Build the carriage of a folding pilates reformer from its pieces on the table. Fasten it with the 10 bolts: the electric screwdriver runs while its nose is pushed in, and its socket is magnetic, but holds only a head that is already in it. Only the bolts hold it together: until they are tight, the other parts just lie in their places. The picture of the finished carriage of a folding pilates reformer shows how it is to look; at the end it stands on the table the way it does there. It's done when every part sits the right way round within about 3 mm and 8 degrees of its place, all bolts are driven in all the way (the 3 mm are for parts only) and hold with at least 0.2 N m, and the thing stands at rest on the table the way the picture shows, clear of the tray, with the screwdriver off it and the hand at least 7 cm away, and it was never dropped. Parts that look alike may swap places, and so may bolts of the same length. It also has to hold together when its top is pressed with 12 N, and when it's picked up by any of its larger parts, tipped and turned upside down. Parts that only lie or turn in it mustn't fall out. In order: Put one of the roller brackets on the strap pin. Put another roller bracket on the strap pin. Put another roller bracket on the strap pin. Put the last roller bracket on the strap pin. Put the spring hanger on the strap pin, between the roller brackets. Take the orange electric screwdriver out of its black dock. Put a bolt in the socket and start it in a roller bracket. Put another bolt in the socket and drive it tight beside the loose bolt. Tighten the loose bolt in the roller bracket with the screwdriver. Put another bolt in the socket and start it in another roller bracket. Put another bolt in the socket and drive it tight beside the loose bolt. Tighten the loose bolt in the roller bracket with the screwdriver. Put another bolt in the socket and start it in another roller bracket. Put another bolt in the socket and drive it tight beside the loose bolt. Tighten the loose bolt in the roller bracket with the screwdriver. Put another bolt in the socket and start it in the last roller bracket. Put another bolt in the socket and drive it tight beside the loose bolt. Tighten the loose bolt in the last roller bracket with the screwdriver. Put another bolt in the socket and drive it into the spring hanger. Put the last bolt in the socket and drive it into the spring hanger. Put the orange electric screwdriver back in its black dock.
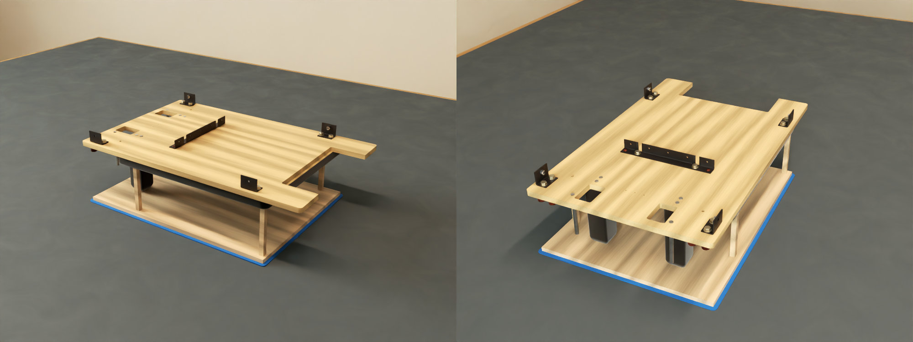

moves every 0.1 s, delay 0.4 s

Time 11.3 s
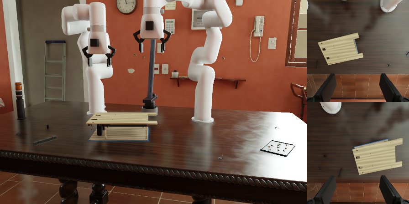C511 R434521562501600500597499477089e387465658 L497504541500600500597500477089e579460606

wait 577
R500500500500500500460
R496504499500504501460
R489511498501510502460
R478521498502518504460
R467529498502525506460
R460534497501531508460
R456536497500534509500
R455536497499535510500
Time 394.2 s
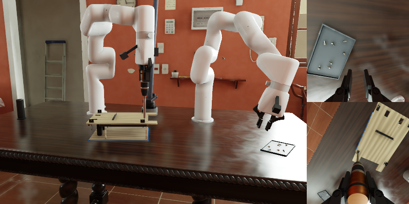C511 R490531521499600500460500591034e428471608 L620581505477597498408479534026e592465586

L512519494496505496500
L505519499
L500515500
L499507500
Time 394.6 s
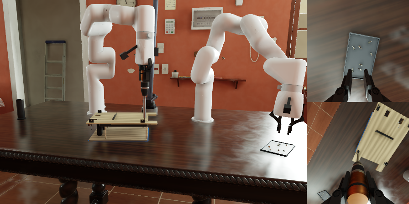C511 R490531521499600500460500591034e428471608 L635584499489599487416498554026e598468583

hold
hold
hold
L499500500
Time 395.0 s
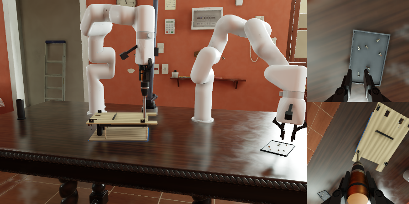C511 R490531521499600500460500591034e428471608 L636590499490598486417499556026e601470581

hold
hold
hold
hold
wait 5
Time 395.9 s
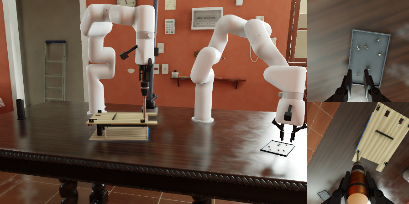C511 R490531521499600500460500591034e428471608 L636590498490598486417500555026e601470581

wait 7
R499500499
R499501498
R499504498
R500506499
hold
hold
hold
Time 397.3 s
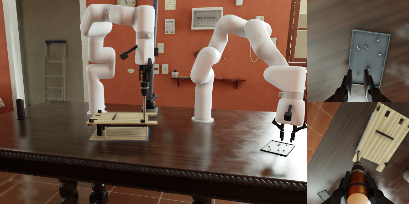C511 R489532521499600500460500591034e428471607 L636590498490598486417500555026e601470581

hold
hold
hold
R500500501
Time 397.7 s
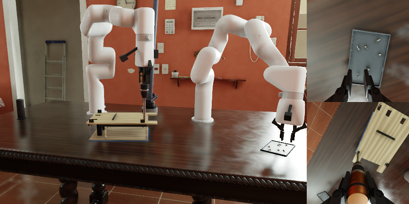C511 R489533521499600500460500591034e428471607 L636590498490598486417500555026e601470581

R500501501
hold
R500501500
hold
R500501500
hold
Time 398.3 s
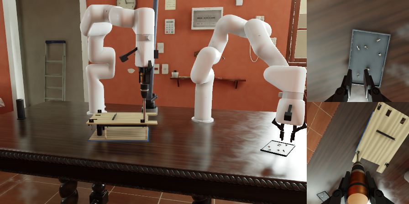C511 R489534521499600500460500591034e428471607 L636590498490598486417500555026e601470581

R500501500
hold
R500501500
hold
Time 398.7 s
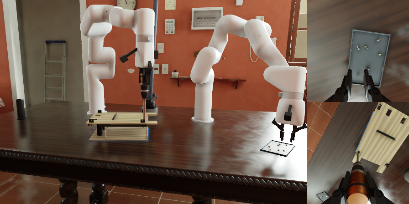C511 R489534521499600500460500591034e428471607 L636590498490598486417500555026e601470581

R500500500
R500501500
hold
hold
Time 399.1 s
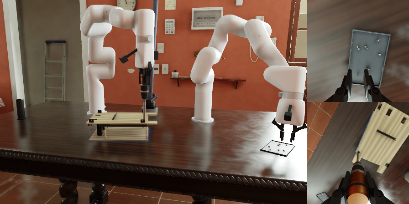C511 R489535521499600500460500591034e427471607 L636590498490598486417500555026e601470581

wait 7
R500501499
hold
R500500500
hold
R500499501
R500499501
R499499501
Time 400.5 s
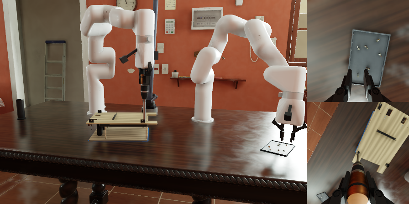C511 R489535521499600500460500591034e428471607 L636590498490598486417500555026e601470581

hold
R498500499
hold
R499500498
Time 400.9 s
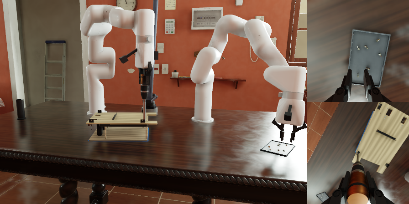C511 R489535521499600499460500591034e427471608 L636590498490598486417500555026e601470581

hold
R501500499
hold
R502500500
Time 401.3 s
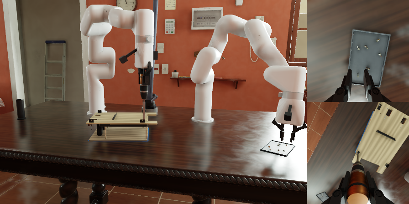C511 R489535521499600500460500591034e427471608 L636590498490598486417500555026e601470581

hold
R502500501
R501500501
R500500501
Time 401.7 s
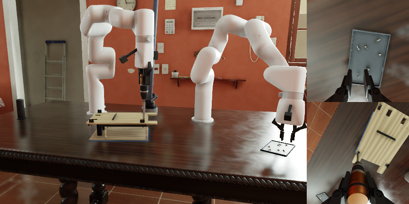C511 R489535521499600500460500591034e428471607 L636590498490598486417500555026e601470581

R499500501
R499500500
hold
hold
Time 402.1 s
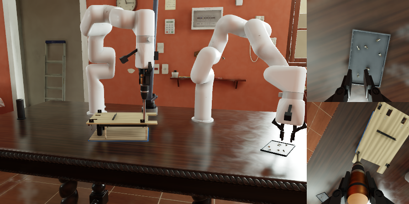C511 R489535521498600499460500591034e428471607 L636590498490598486417500555026e601470581

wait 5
Re506499504
R500501500
R500503500
R500504500500500500500
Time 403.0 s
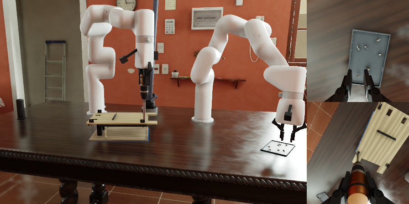C511 R489535521499600499460500591034e427471608 L636590498490598486417500555026e601470581

R500505500
R500505500
hold
hold
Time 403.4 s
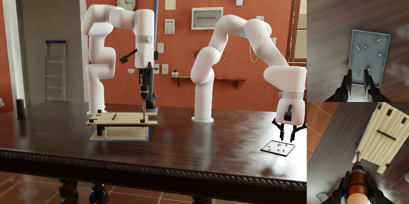C511 R489535521499600499459500591034e429471609 L636590498490598486417500555026e601470581

hold
hold
hold
hold
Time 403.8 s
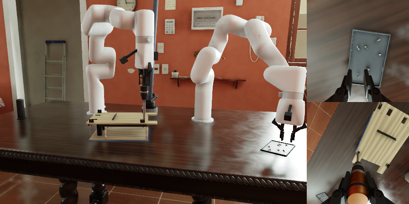C511 R489535521499600500460500591034e429471608 L636590498490598486417500555026e601470581

hold
hold
hold
hold
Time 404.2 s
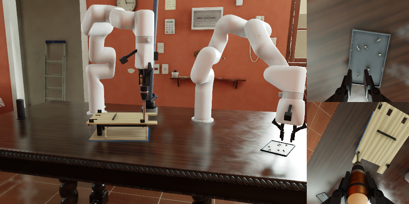C511 R489535521499600500460500591034e429471608 L636590498490598486417500555026e601470581

R500505500
hold
R499505500
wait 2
R500505500
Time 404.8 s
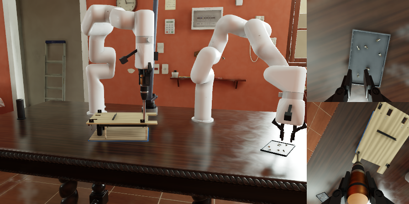C511 R489536521499600500460500591034e429471608 L636590498490598486417500555026e601470581

hold
hold
hold
hold
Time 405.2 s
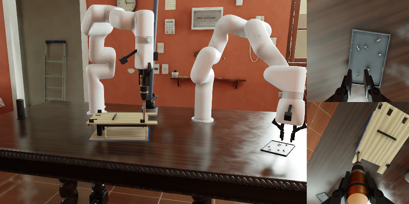C511 R489536521499600500459500591034e429471608 L636590498490598486417500555026e601470581

hold
hold
hold
R499501501
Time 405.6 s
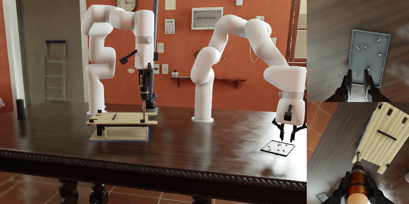C511 R489536521499600500459500591034e429471608 L636590498490598486417500555026e601470581

R499496501
R499491501
R499485501
R501483501
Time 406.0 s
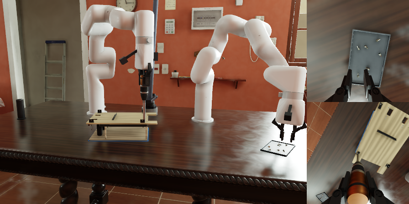C511 R489536521499600500459500591034e429471609 L636590498490598486417500555026e601470581

R504489501
R505498502
R504497500
hold
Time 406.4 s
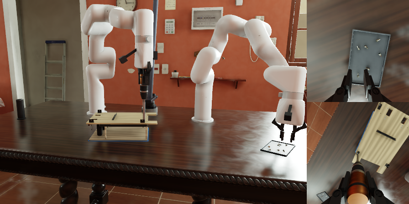C511 R489532521499600499460500591034e429470609 L636590498490598486417500555026e601470581

R500499500
hold
hold
hold
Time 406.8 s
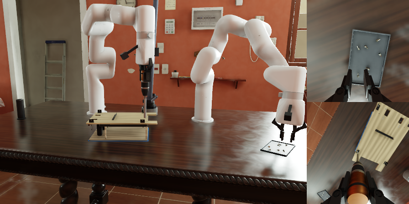C511 R490530521499600499460500591034e429471609 L636590498490598486417500555026e601470581

hold
hold
hold
hold
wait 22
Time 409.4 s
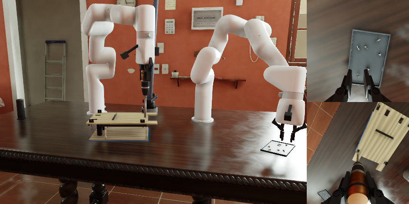C511 R490531522499600500460500591034e429471609 L636590498490598486417500555026e601470581

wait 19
L500501500500500500483
L500503500
L500507500
L500509500
L500510501
L500507501
hold
hold
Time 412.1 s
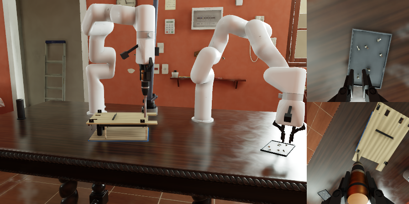C511 R490531522499600500460500591034e429471609 L636593498490598486417499555008e602471580

hold
hold
hold
L501502500
L501503500
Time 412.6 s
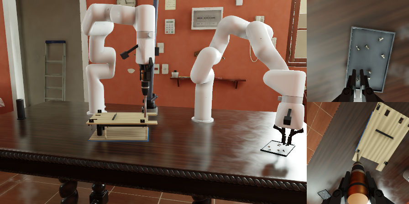C511 R490531522499600500460500591034e429471609 L636594499490598486417500555008e603472580

L500504500
L499504499
L499505500
L500504500
L500500500
hold
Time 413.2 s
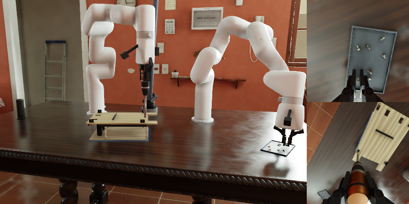C511 R490531522499600500460500591034e429471609 L636596499490598486417500555008e603472579

hold
hold
hold
hold
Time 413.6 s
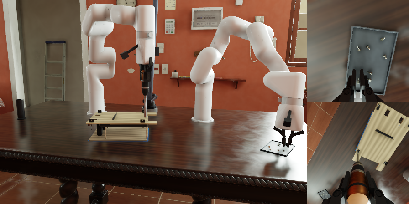C511 R490531522499600500460500591034e429471609 L636596499490599486417500555008e604472579

hold
L500500501
L499500501
L499501501500500500492
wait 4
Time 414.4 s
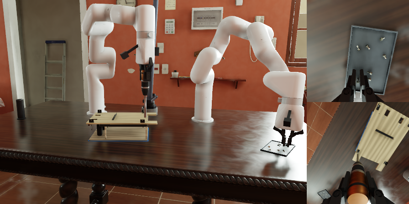C511 R490531522499600500460500591034e429471609 L636596499490598486417500555008e603472579

hold
hold
hold
hold
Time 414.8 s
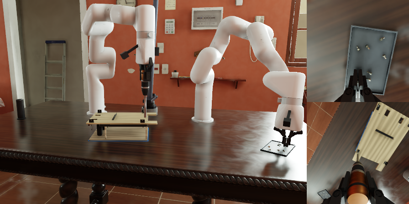C511 R490531522499600500460500591034e429471609 L636596499490598486417500555002e603472579

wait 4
R501498500 L500498500
R502493501 L499490500
R506489503500498500500 L497481501500499500500
R513489507500496500500 L491475503502496502500
R522493511500495500500 L481478508505493505500
R530495516500493500500 L469484513508489508500
R534493518500491500500 L460492516511485511500
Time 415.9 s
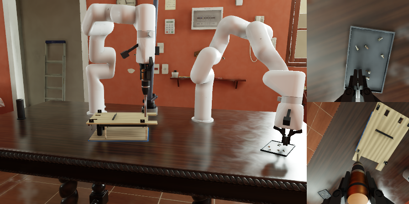C511 R491528522499600500459500591034e430471609 L635592499490598486416500555002e601470581

R535493518500491500500 L452496519514482513500
R533495516500492500500 L447496520516480513500
R527495513500494500500 L445495521517480512500
R522496511500495500500 L444493522518480512500
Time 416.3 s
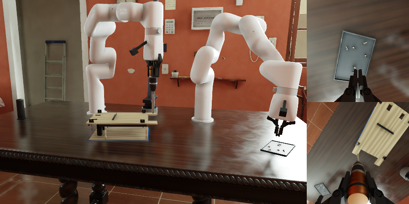C511 R502526528499600500450500587034e434473608 L624585504482598494410486541002e594466584

R515499508500497500500 L444492521519480511500
R510500504500498500500 L444493520520481510500
R504499501 L443493520521482510500
R502499501 L445493520522482509500
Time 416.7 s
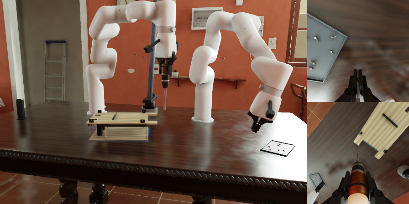C511 R514524533499600500442500581034e439476606 L601583513466593509407465508002e587464586

L445494522523483508500
L444495524523484507500
L443495523524484506500
L445494520524485505500
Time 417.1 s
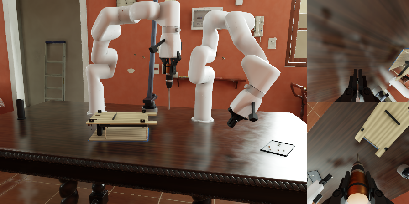C511 R517524534499600500440500580034e441477606 L579580522450583524414457472002e583463587

L446494520525486505500
L448494522525487505500e504503493
L452494521523489504500
L457494518521491503500
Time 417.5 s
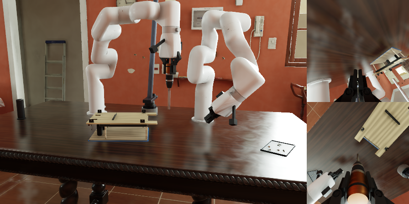C511 R517524534499600500440500580034e441477606 L556578531438569537427467440002e580463586

L464495515518493502500
L472496512514494502500
L482498507509496501500
L487499506506498501500
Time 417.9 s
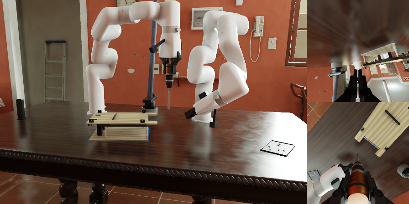C511 R517524534499600500440500580034e441477606 L536575540428552547440488421002e581464583

L494500503
hold
L500500500500500500500
hold
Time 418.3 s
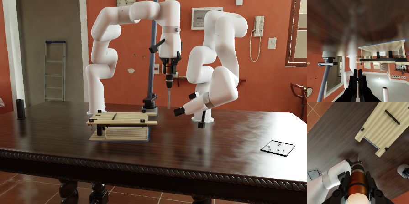C511 R517524534499600500440500580034e441477606 L527574544425543550444500417002e581464580

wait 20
R502498504500497500500
R504497508500493500500
R507497513500489500500
R508497515500487500500
